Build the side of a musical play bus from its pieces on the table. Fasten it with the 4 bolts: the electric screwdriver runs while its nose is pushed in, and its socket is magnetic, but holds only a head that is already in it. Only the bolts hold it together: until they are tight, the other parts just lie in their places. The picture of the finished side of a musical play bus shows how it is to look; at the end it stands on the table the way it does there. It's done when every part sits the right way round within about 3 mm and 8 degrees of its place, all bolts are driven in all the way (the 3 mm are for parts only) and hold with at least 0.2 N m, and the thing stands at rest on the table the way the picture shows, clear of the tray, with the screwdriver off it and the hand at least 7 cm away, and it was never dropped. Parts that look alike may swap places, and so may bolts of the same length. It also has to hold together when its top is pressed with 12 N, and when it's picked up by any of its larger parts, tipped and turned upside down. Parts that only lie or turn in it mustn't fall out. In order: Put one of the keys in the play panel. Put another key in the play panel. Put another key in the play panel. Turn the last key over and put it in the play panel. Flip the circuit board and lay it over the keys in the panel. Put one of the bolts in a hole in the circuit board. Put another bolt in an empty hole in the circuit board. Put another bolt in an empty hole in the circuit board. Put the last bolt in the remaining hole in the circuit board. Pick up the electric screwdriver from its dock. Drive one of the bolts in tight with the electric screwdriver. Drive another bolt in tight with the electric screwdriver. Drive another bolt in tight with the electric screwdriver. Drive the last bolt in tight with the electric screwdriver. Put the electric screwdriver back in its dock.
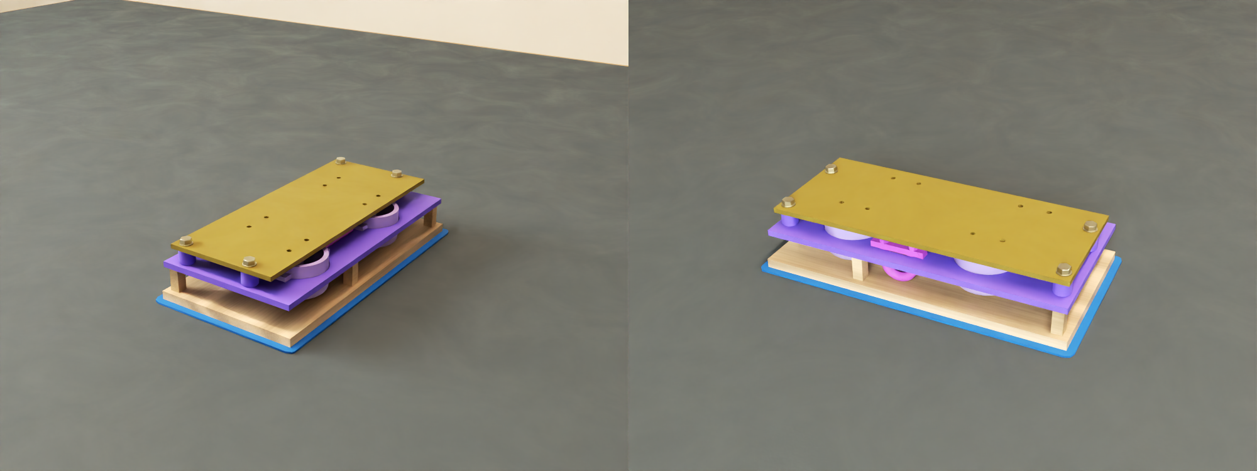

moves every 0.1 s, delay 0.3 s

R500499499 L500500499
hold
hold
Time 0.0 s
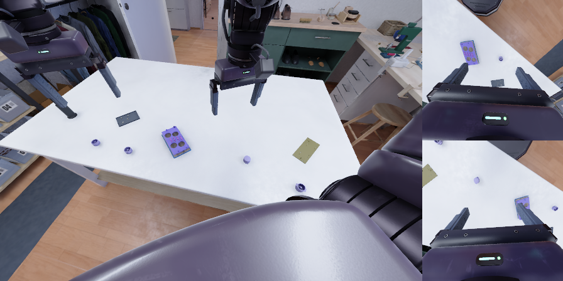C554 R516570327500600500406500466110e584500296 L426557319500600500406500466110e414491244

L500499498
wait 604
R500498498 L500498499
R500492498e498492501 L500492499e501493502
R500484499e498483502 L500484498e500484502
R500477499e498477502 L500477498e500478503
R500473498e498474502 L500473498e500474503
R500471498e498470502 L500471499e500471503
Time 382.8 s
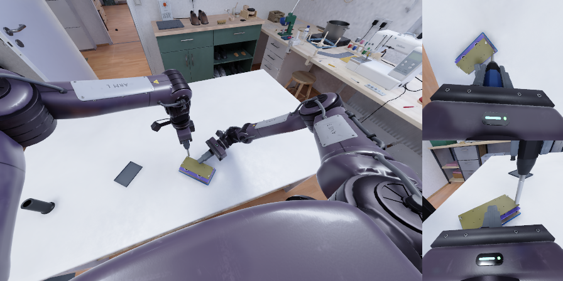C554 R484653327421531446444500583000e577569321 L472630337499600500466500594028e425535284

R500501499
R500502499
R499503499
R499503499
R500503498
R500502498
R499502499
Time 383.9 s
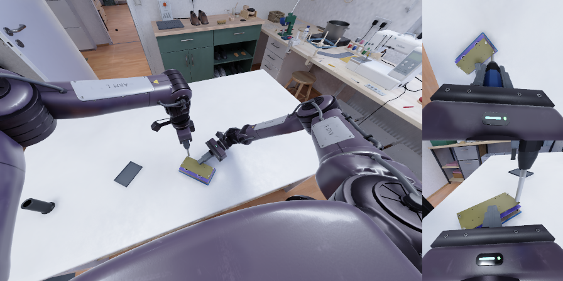C554 R484656327421530446443499582000e576571321 L472630337499600500466500594028e425535284

hold
hold
hold
hold
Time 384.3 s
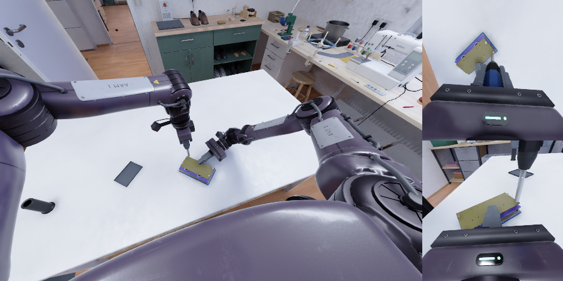C554 R484656327421530446443499582000e576572321 L472630337499600500466500594028e425536285

hold
hold
hold
hold
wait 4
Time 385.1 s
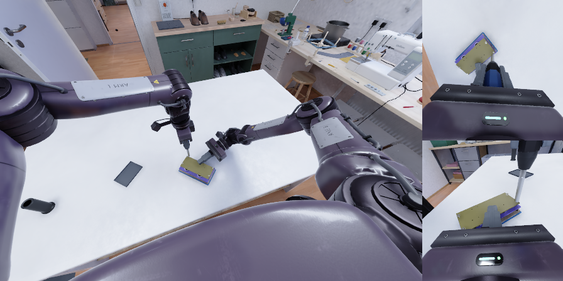C554 R484656327421529446443499582000e576572321 L472630337499600500466500594028e425536285

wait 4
L497498498
L495499498
L493501498e497499499
L494502498
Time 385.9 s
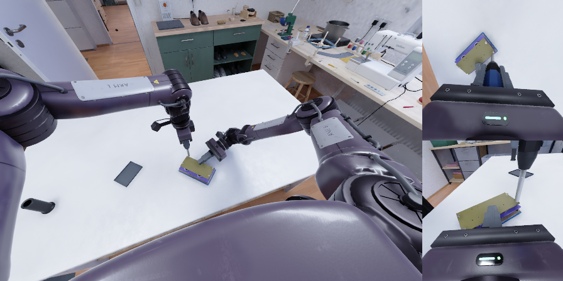C554 R484656327421529446443499582000e576572321 L472630337499600500466500594028e425535285

L497501499
hold
hold
L499499499
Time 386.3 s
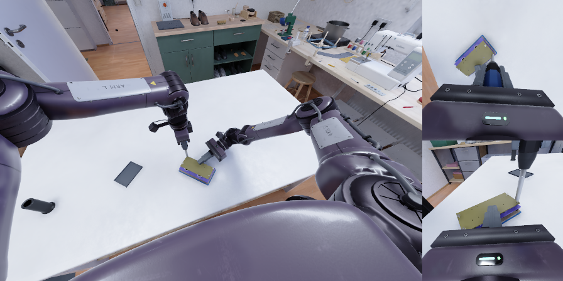C554 R484656327421530446443499582000e576572321 L470631336499600500466500594028e424535284

hold
hold
hold
hold
hold
